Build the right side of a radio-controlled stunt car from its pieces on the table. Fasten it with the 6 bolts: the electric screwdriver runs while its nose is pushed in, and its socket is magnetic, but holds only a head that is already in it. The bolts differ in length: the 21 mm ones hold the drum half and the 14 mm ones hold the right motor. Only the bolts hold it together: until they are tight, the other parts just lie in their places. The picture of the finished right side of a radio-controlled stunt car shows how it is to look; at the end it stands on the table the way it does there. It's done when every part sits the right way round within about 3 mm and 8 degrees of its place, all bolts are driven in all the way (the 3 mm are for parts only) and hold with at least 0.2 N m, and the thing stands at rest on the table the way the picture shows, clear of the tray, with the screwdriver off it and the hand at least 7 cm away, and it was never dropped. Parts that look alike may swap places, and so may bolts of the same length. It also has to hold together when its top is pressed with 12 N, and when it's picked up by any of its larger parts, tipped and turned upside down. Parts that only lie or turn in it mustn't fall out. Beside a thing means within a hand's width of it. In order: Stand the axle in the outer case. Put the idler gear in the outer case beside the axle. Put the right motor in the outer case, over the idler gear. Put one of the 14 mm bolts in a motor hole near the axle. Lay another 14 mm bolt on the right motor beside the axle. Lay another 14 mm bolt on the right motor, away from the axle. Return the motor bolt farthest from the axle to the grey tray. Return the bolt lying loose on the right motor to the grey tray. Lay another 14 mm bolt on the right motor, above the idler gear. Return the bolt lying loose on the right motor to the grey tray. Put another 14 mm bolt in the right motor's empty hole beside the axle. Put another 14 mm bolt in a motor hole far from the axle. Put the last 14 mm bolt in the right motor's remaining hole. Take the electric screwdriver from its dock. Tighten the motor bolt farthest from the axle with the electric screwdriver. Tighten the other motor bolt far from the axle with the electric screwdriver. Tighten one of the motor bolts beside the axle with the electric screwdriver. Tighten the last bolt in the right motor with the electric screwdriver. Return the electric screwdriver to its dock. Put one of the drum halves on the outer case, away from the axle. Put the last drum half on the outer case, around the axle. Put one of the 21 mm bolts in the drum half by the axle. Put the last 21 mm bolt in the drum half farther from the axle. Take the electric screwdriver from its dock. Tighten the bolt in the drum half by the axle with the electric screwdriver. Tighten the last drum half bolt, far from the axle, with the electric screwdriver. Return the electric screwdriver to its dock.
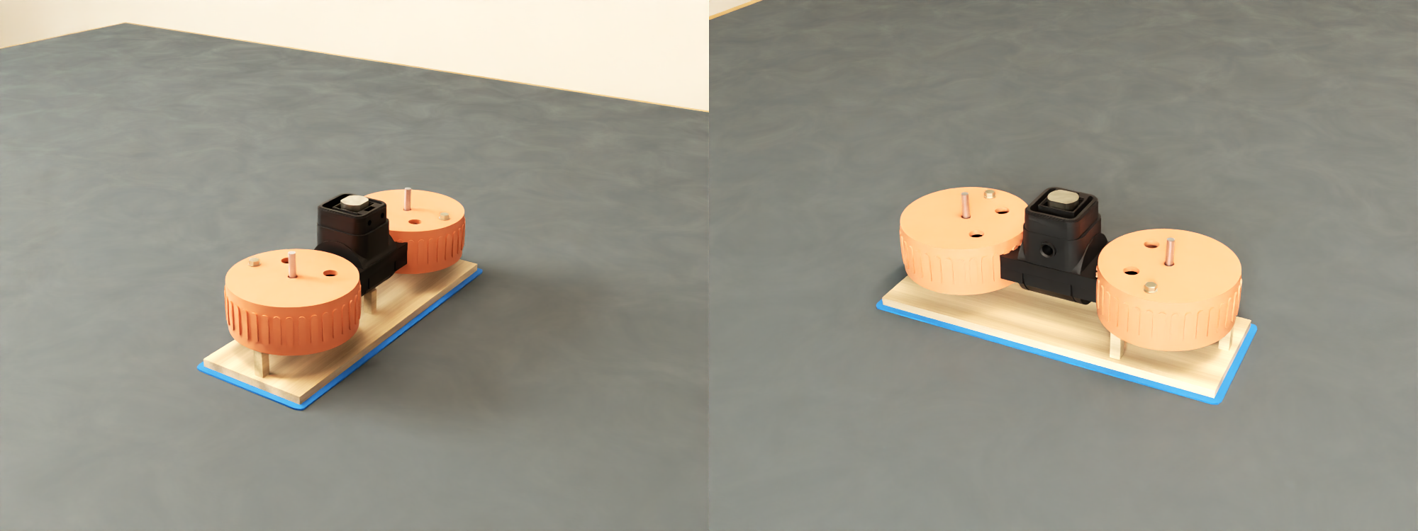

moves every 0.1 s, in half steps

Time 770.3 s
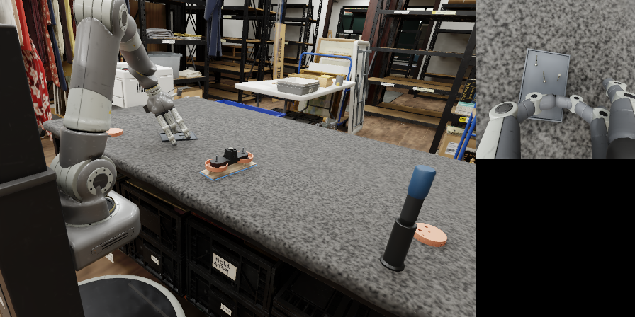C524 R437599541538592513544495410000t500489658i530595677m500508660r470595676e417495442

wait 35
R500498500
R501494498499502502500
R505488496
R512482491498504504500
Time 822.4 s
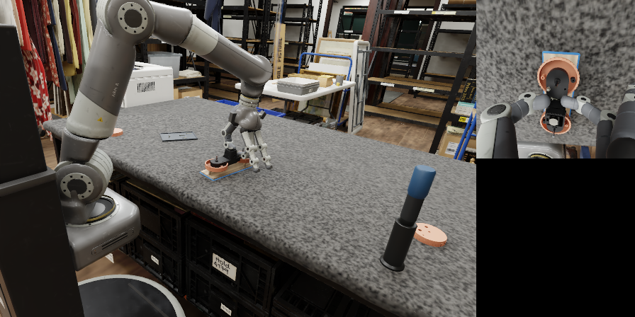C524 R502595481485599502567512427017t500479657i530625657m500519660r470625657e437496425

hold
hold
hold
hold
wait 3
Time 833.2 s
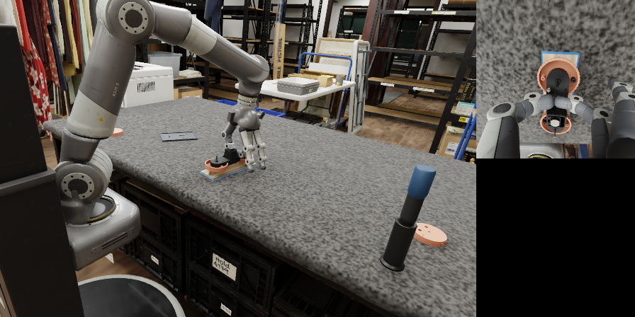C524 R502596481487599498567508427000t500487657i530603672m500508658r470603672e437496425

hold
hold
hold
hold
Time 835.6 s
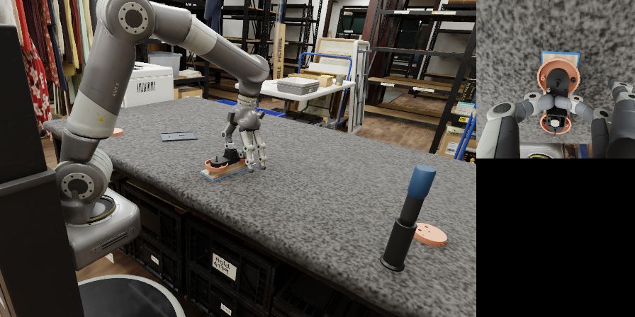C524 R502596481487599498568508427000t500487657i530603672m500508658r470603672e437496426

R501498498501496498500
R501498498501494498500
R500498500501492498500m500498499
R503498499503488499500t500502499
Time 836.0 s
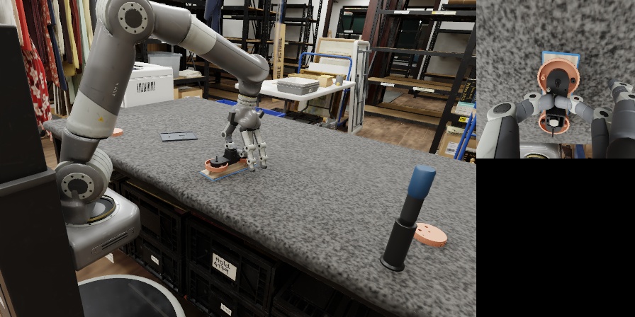C524 R502595481488599498571507430000t500487657i530603672m500508658r470603672e437496425

R500500500500502500500
hold
hold
hold
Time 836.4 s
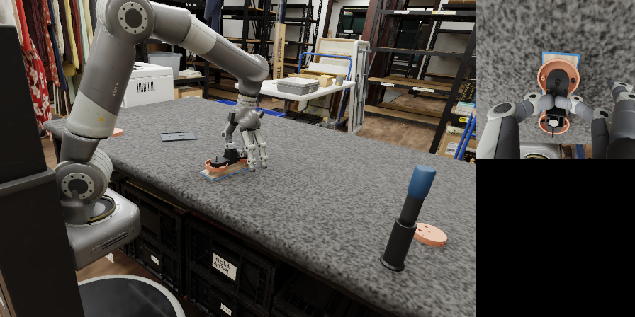C524 R503595481488599498570507429000t500487657i530603672m500508658r470603672e437496425

hold
hold
hold
hold
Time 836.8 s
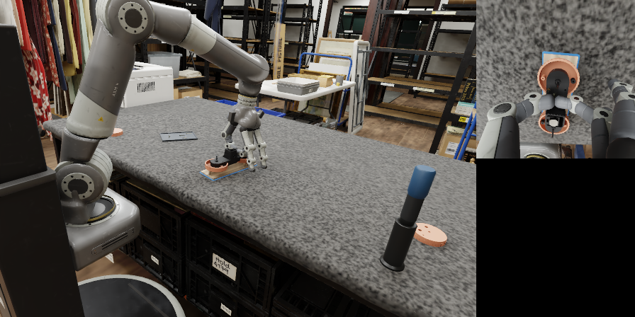C524 R503595481488599498570507429000t500487657i530603672m500508658r470603672e437496425

hold
hold
hold
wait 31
Rt500503499i500501499m500496498r500501500
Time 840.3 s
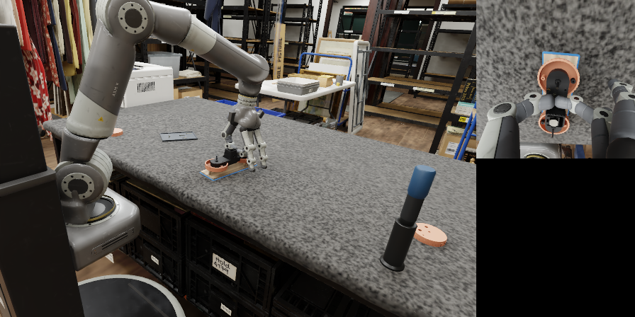C524 R503595481488599498570507429000t500487657i530603672m500508658r470603672e437496425

Rt500508496i500503499m500488494r500502499
Rt500510494m500485490
Rt500507496i500506497m500490494r500506496
Rt500501499i500513491m500500499r500514491
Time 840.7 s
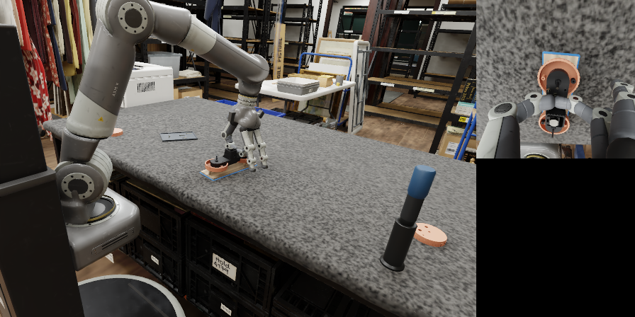C524 R502595481488599498570507429000t500489657i530607670m500506658r470606670e437496425

Rt500497501i500514489m500506502r500518487
Rt500496501i500513490m500506502r500513489
Rt500497501i500509493m500505502
Rr500505496
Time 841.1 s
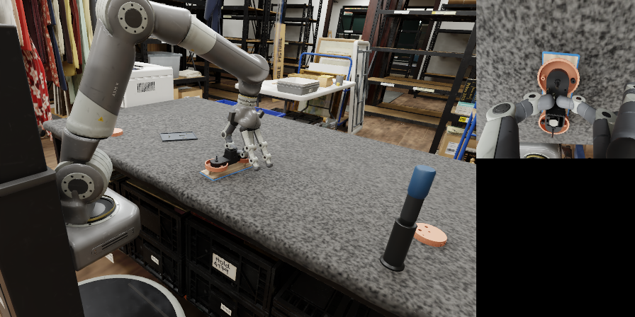C524 R503595481488599498570507429003t500486657i530624658m500512660r470620661e437496425

Rr500505496
Rt500499501
hold
Rt500499501
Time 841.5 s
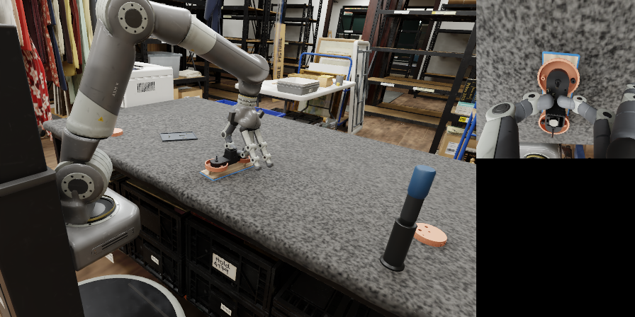C524 R503595481488599498570507429005t500484658i530624658m500513660r470625657e437496425

Rt500499501
hold
hold
Rt500499500
hold
hold
hold
hold
hold
hold
Rt500501500
hold
hold
hold
hold
hold
Rt500500499
hold
hold
hold
hold
hold
hold
Rt500501500
hold
hold
Rt500500501
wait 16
Rt500500499
hold
hold
hold
hold
hold
Rt500500501
hold
hold
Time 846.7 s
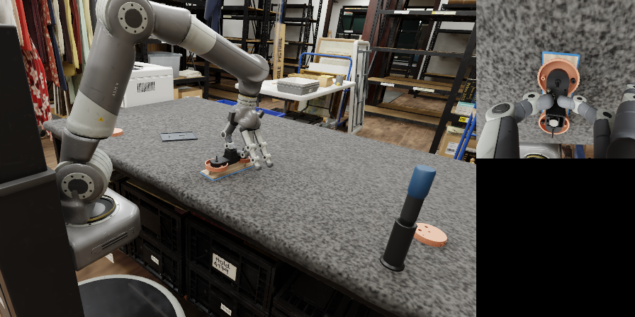C524 R503595481488599498570507429005t500485658i530624658m500513660r470625657e437496425

hold
hold
hold
hold
hold
hold
hold
hold
hold
hold
hold
hold
hold
hold
hold
Rt500500499
hold
hold
hold
hold
hold
Rt500500501
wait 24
R498500499498500499500
R497500501496500495500
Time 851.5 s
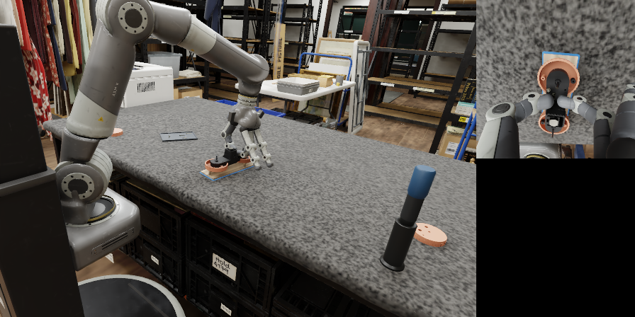C524 R502595481488599498570507429005t500485658i530624658m500513660r470625657e437496426

R496500503494498494500t500500499
R498502504494498494500
R499502502496498495500t500499500
R500500500
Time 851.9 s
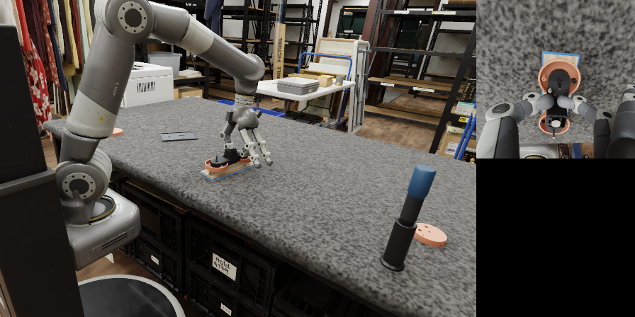C524 R502596482492599494571501430005t500485657i530624658m500513660r470625657e436496426

hold
hold
hold
hold
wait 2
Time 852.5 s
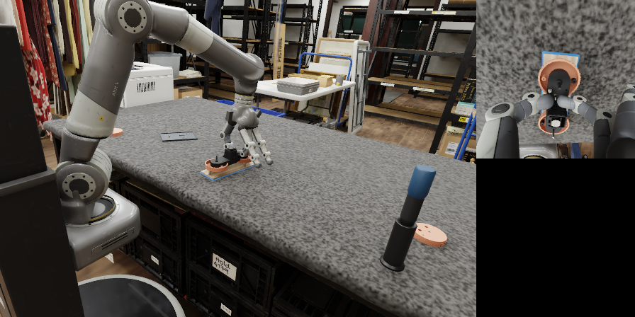C524 R502596482492599494571501430005t500484657i530624658m500513660r470625657e436496426

Rt500500501
hold
hold
hold
hold
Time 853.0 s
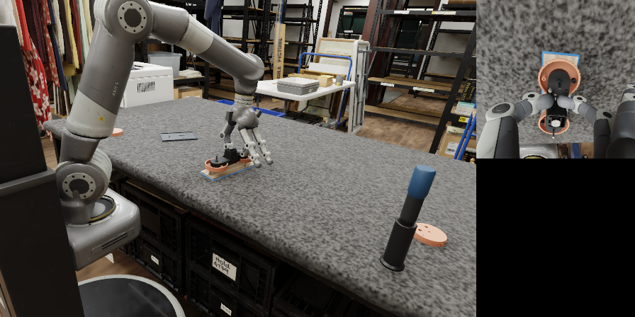C524 R502596482492600494571501430005t500484658i530624658m500513660r470625657e436496426

hold
hold
hold
Rt500501500
hold
hold
hold
hold
Rt500500499
hold
hold
hold
hold
hold
hold
hold
hold
hold
Rt500500501
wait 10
Rt500500499
hold
hold
hold
hold
hold
hold
Rt500500501
hold
hold
Rm500499500
Rt500505500m500495500
hold
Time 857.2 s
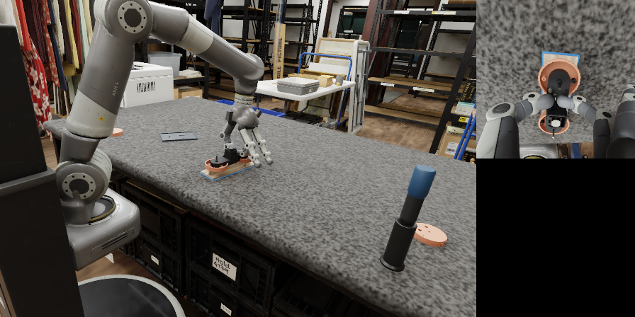C524 R502596482492600494571501430003t500486658i530624658m500512660r470625657e436496426

Rt500505500m500495500
R500500500t500501499m500499499
Rt500502498i500498502m500496498r500497503
Rt500503498i500495505r500494505
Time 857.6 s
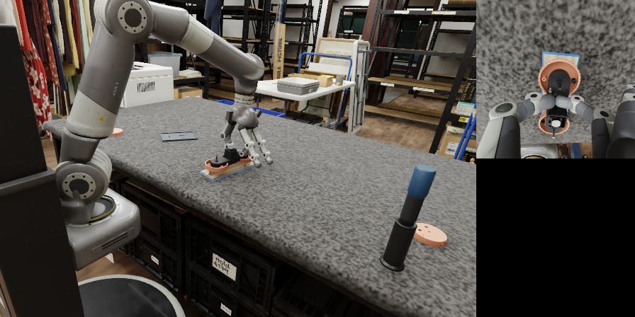C524 R502596482492599493571501430000t500488658i530624658m500509660r470624657e436496426

Ri500493506m500496498r500492506
Ri500494505r500493506
Rt500502499i500495504r500492506
Rr500492506
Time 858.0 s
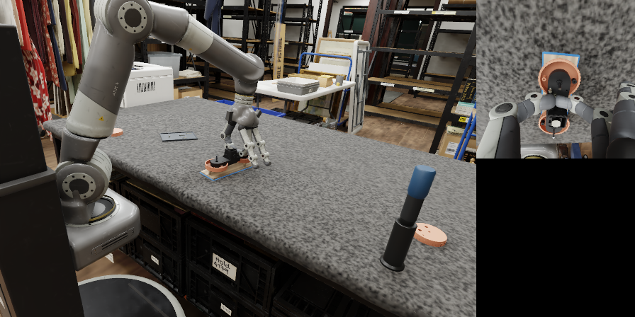C524 R502596482492599493571501430000t500489658i530616664m500508660r470615665e436496426

Rr500497502
Ri500499501r500497502
Ri500498501
Ri500499501
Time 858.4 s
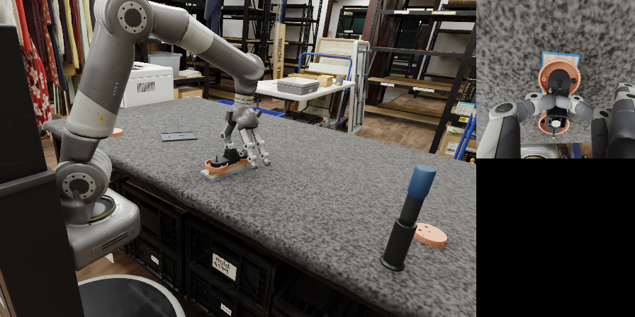C524 R502596482492599493571501430000t500489658i530614666m500508660r470610668e436496426

Rr500498501
hold
Rr500498501
Rr500498501
Rr500497501
Rr500498501
hold
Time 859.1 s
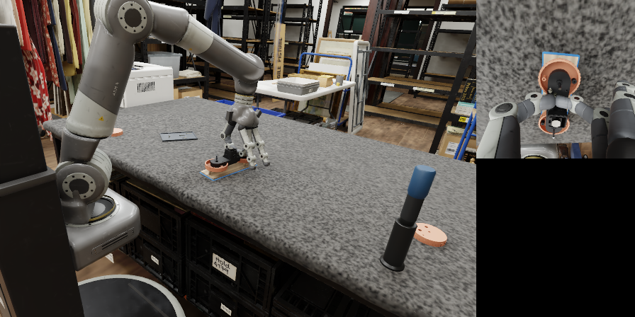C524 R502596482492599493571501430000t500489658i530613667m500508660r470605671e436496426

hold
hold
hold
hold
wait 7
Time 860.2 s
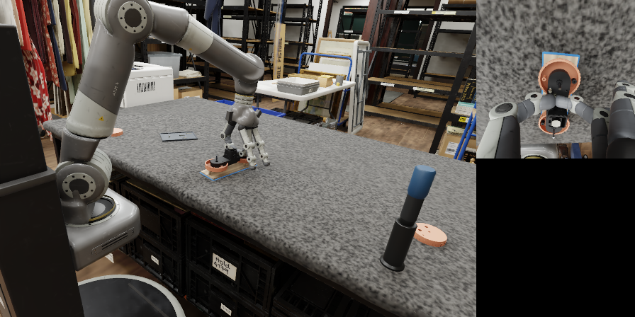C524 R502596482492599493571501430000t500489658i530613667m500508660r470605671e436496426

hold
hold
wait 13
Rt500504498i500499500m500494497r500497501
Ri500498501r500494503
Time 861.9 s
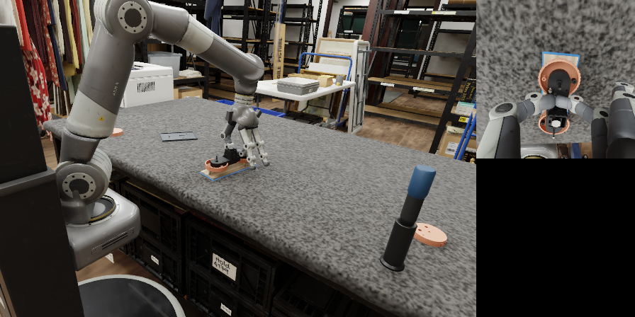C524 R502596482492599493571501430000t500489658i530610669m500508660r470603672e436496426

Ri500498502r500493504
Rr500494503
Ri500501499r500495502
Ri500499501
Ri500496502
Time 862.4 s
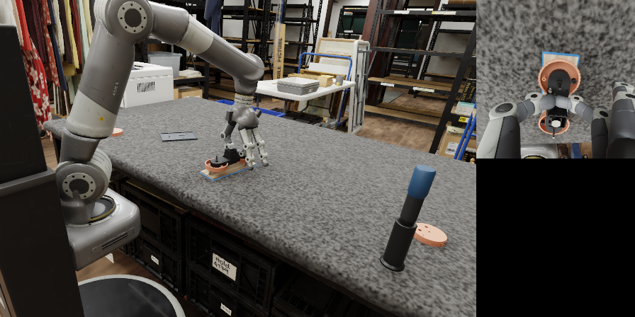C524 R502596482492599493571501430000t500489658i530608670m500508660r470595676e436496426

Rr500499501
hold
Ri500496502
Ri500495503
Ri500495503
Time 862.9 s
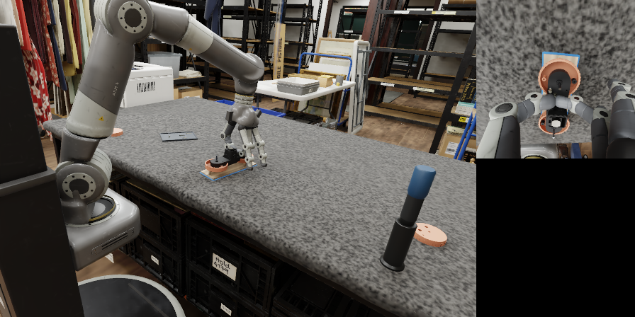C524 R502596482492599493571501430000t500489658i530602673m500508660r470595676e436496426

hold
R500500500500496500500i500499500
R503498499500492500500
R503498499500490500500i500499500
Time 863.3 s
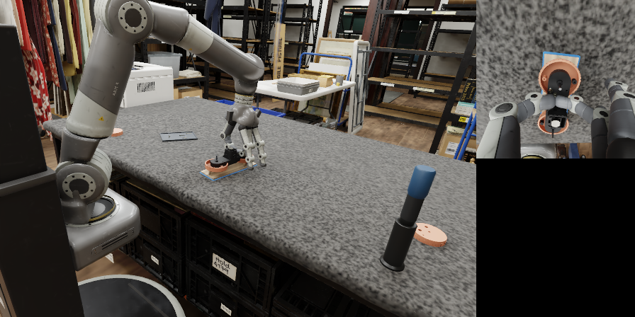C524 R502595482493599493573501432000t500489658i530599675m500508660r470594676e436496426

R503498499500490500500i500497501
R502500501500488500500
R503500499500488500500i500497501
R504500500500488500500
